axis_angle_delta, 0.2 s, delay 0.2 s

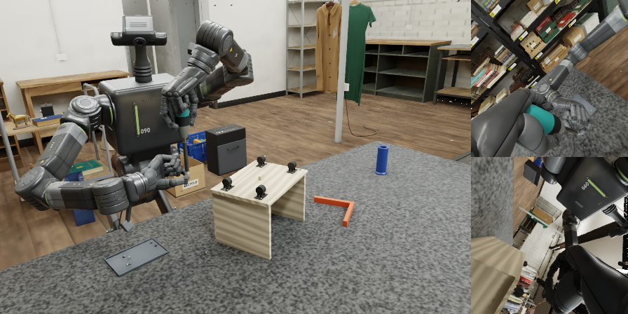R 523 -88 215, 39 92 -6, -91 39 10, 0, tips 18 39 106, 19 52 107, 6 44 66, -10 41 59, -21 41 54. L 526 -103 363, 2 0 -100, 10 99 1, 29, tips 15 -20 124, 24 -64 126, 7 -64 125, -10 -43 56, -22 -42 51. Base. Camera 1336 -492 600, -77 53 -35, 57 82 -4

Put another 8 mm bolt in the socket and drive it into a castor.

right position: 0.0 0.0 0.0; gripper: 0.0; thumb: 0.2 1.4 -0.8; index: 0.3 -1.4 -1.0; middle: 0.0 0.0 -0.3; ring: 0.0 0.1 -0.2; little: 0.0 0.1 -0.2
left position: -0.5 0.4 -0.3; gripper: 1.4; thumb: 0.1 -2.7 -0.8; index: -0.2 1.4 -0.4; middle: -0.1 1.2 -0.6; ring: 0.0 0.0 0.0; little: 0.1 0.0 0.0
base: 0.0 0.0 0.0
